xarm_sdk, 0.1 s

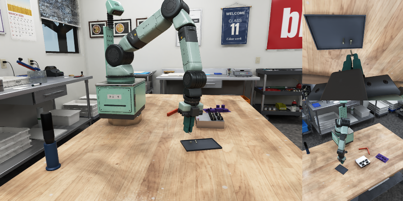R 370 -218 53, -10 7 -99, -86 -50 5, 8. Camera 391 -1065 372, -21 95 -22, 98 21 -2
arm.set_servo_cartesian([369.8, -218.3, 53.5, 176.9, 6.7, -60.3])
arm.set_gripper_position(73)

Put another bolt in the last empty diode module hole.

arm.set_servo_cartesian([385.5, -179.9, 63.5, 177.4, 6.7, -42.7])
arm.set_gripper_position(2)
